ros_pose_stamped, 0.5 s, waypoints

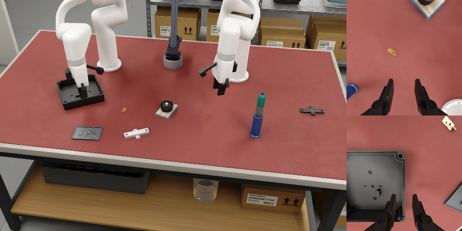R 408 -347 846, 0 1 -100, 86 51 0, 32. L 342 252 882, 5 -9 -99, -90 -44 0, 42. Camera 1718 254 1869, -76 -11 -64, -15 99 0
right_pose: {position: {x: 0.4076, y: -0.3472, z: 0.8457}, orientation: {x: -0.493, y: -0.870, z: -0.002, w: 0.002}}
right_gripper: {position: 0.0320}
left_pose: {position: {x: 0.3417, y: 0.2524, z: 0.8819}, orientation: {x: 0.848, y: -0.528, z: 0.045, w: 0.026}}
left_gripper: {position: 0.0416}

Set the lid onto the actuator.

right_pose: {position: {x: 0.4076, y: -0.3471, z: 0.8458}, orientation: {x: -0.493, y: -0.870, z: -0.002, w: 0.002}}
left_pose: {position: {x: 0.3360, y: 0.4394, z: 0.8686}, orientation: {x: 0.794, y: -0.607, z: 0.023, w: 0.007}}
